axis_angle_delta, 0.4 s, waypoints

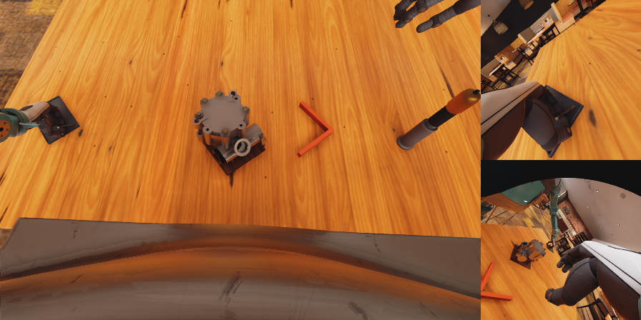R 535 -298 309, 14 40 -90, -22 90 37, 48, tips 15 16 124, 21 78 125, 4 79 125. L 462 547 0, 3 -9 -99, -93 -37 0, 3, tips 18 -34 107, 18 -60 108, 7 -43 74. Base. Head 3 66. Camera 122 3 592, 40 2 -92, 4 -100 0

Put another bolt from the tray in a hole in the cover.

right position: 0.0 0.0 0.0; gripper: 4.8; thumb: 0.0 0.0 0.0; index: 0.0 0.0 0.0; middle: 0.0 0.0 0.0
left position: 0.0 0.0 -0.2; gripper: 0.0; thumb: 0.0 -0.5 0.0; index: 0.1 0.6 0.0; middle: 0.0 0.0 0.0
